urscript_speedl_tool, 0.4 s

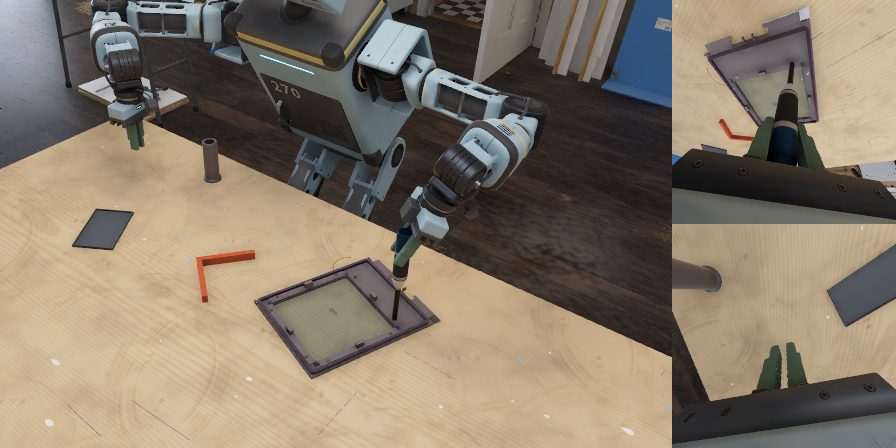R -465 856 1473, 0 100 0, -44 0 -90, 9. L 152 804 1001, -44 90 -3, 7 0 -100, 30. Base. Camera 989, 2 59 80, 100 -4 0

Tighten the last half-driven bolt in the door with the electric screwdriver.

speedl(in_tool([0.000, 0.000, 0.000, 0.00, 0.00, 0.00]), a=5) # right
rq_move(233) # right
speedl(in_tool([-0.006, -0.001, -0.015, 0.00, 0.00, 0.00]), a=5) # left
rq_move(255) # left
set_base([0.000, 0.000, 0.000])
